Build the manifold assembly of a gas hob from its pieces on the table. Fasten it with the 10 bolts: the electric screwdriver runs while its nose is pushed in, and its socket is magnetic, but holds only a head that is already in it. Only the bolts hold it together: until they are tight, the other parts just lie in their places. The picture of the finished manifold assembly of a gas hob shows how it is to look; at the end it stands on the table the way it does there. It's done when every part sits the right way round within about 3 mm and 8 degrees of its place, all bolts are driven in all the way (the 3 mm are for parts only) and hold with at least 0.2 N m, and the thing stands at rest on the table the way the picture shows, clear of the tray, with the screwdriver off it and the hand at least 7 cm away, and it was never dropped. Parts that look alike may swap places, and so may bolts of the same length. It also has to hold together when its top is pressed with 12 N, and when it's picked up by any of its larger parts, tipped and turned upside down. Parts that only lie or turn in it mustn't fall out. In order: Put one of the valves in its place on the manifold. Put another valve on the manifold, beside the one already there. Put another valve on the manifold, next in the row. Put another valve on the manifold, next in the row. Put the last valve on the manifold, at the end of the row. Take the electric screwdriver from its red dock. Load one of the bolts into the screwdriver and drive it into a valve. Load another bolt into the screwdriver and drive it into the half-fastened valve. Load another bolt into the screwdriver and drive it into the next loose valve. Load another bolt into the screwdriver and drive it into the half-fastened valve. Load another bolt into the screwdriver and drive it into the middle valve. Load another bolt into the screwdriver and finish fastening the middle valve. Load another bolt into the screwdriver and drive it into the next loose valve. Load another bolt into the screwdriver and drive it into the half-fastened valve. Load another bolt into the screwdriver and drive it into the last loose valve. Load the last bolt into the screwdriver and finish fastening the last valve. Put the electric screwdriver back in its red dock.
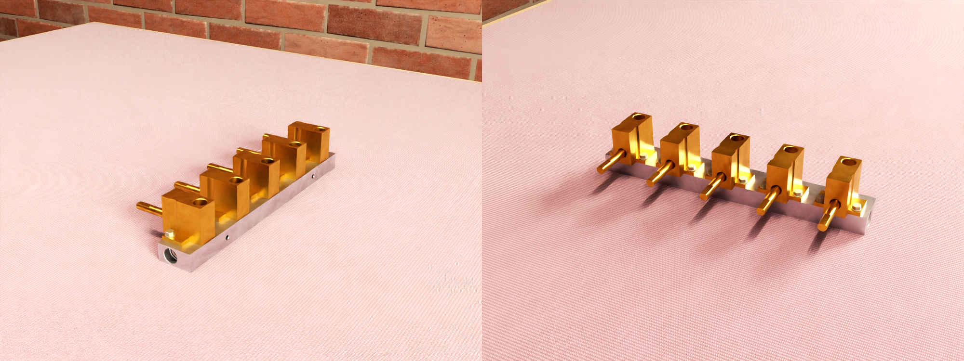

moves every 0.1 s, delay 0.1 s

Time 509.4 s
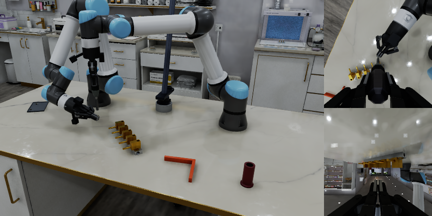C523 R421647561589531466536500593002 L423601559500600500481500598033

L500508501
L500510501
L500509500
L501508500
R500499500 L500506499
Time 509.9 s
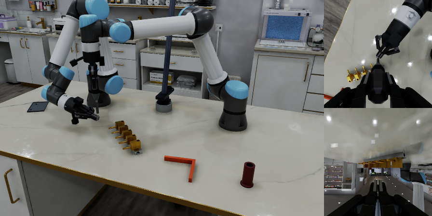C523 R421647561589531466536500593002 L423606559500600500481500598033

L500503499
L500502500
L500501500
L500502499
hold
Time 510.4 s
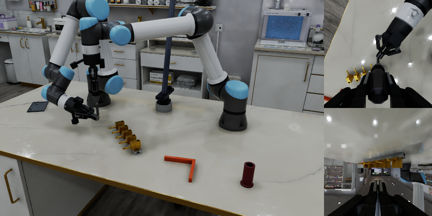C523 R421647561589531466536500593002 L423608559500600501481499598033

L501501499
hold
L501501501
L500501501
L499501501
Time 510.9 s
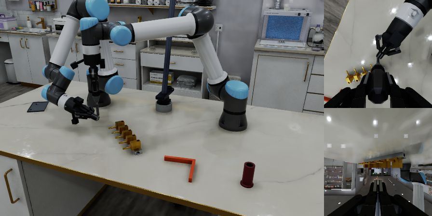C523 R421647561589531466536500593002 L423608559500600501481499598033

L498501501
L498501500
L498502498500502501500
L500501498500508501500
L501501500500515501500
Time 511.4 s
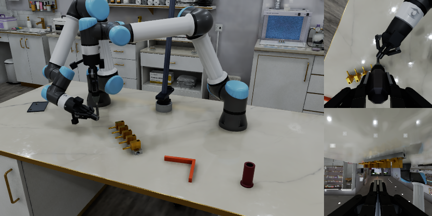C523 R421647560588531466536500593002 L423608559501600501486499599033

L501501500499519501500
L500501500499517500500
L499499500499505500500
L499500500499493500500
L500500500500489501500
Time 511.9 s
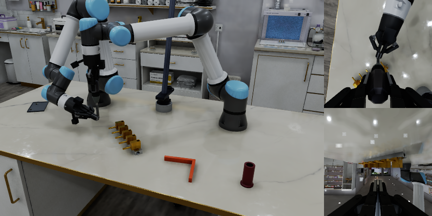C523 R421647560589531466536500593002 L423608559501600501502499600033

L500500500500488501500
L500500500499487500500
L500500500499489500500
L500501499
L500501499500501500500
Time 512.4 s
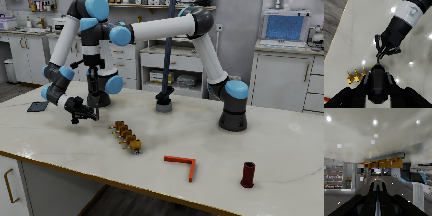C523 R421647560589531466536500593002 L423609559500600500483500599033

L500501499500503500500
L500501500
hold
hold
hold
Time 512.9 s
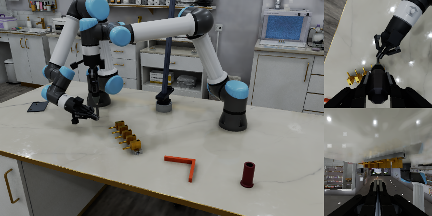C523 R421647561589531466536500593002 L423609559500600501486499599033

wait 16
R500500500500500500514
R500500500500500500511
hold
hold
hold
R497499501
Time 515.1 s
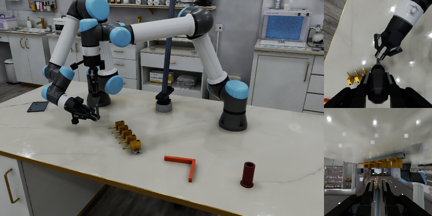C523 R421647561589531466536500593017 L423609559500600500486500599033

R494498502
R487497504501500500500 L500498500
R480496506502501501500
R471496508504502503500 L500496500
R463497510507503505500 L500493500
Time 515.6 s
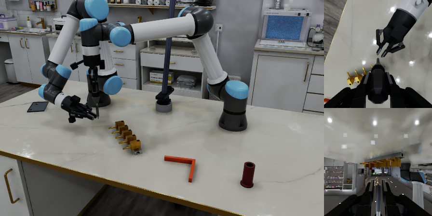C523 R414646563588533465537499593017 L423609559500600500486500599033

R458498512510504507500 L502492498
R456500513512505508500 L504493496500499500500
R455501513513507508500 L507495492500498500500
R454501514513508509500 L511497489500497500500
R455500517513508509500 L514499485500496500500
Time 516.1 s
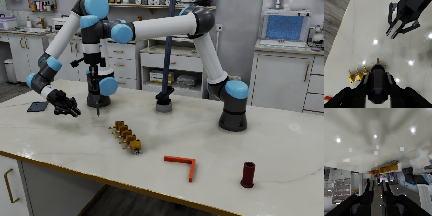C523 R390645570578551464548486586017 L425606557500600500484500599033

R457500521514509508500 L516500482500496500500
R457500522514510508500 L517502481500496500500
R458500522513510509500 L518501482500496500500
R461500523513510508500 L518501484499496499500
R462499525513511508500 L520501483499496500500
